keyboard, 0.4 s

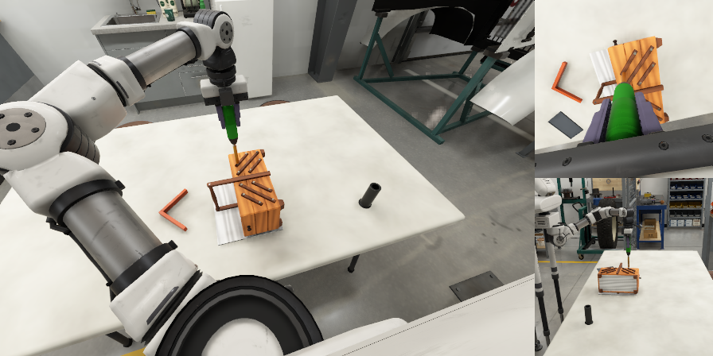R -108 340 509, 1 100 -1, 97 -1 25, 32. Base. Head -16 49. Camera 670, 0 76 66, 100 0 0

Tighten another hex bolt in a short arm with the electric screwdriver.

> a1 r11 s1 x10
